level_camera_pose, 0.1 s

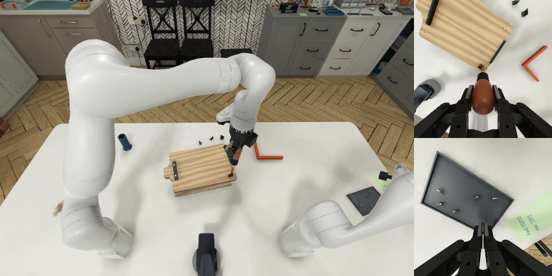R 766 776 304, 0 100 0, 68 1 73, 2. L 107 555 396, -1 100 0, 71 0 70, 34. Camera 1581, 0 77 63, 100 0 0
R692694326500600500568501573002 L527639349499600500571500570034

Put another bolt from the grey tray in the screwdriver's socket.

R692694326500600499568501573000 L527639349499600501571500570000
